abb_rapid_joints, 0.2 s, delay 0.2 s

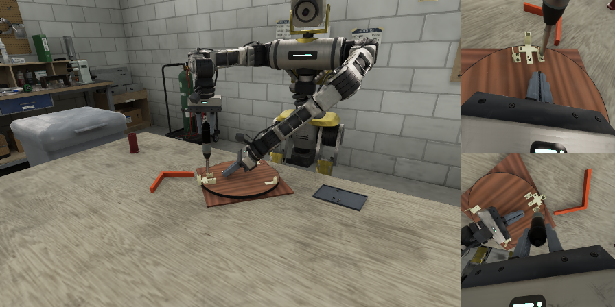R joints 88 35 -90 77 -93 92 -164, 526 -207 203, -2 -5 -100, 44 -90 4, 30. L joints 77 -2 -129 67 -12 -8 -70, 493 -153 34, 36 -70 -62, -90 -44 -1, 2. Torso joints 434. Base. Camera 1280 328 481, -80 -47 -37, -49 87 -4
T_ROB_R: MoveAbsJ [87.8,34.7,-89.9,76.9,-92.9,91.6,-163.9], vmax, fine, tool0;
T_ROB_R: g_MoveTo 29.7;
T_ROB_L: MoveAbsJ [76.9,-1.9,-129.2,67.0,-12.4,-7.6,-70.2], vmax, fine, tool0;
T_ROB_L: g_MoveTo 1.6;
Set_torso [434.4];
Set_base [0.0,0.0,0.0];

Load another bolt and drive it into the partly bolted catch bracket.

T_ROB_R: MoveAbsJ [87.7,35.2,-90.3,78.6,-94.3,90.6,-163.0], vmax, fine, tool0;
T_ROB_R: g_MoveTo 0.2;
T_ROB_L: MoveAbsJ [75.7,-3.6,-131.3,64.3,-11.3,-5.8,-69.7], vmax, fine, tool0;
T_ROB_L: g_MoveTo 0.0;
Set_torso [433.1];
Set_base [0.0,-0.1,0.0];
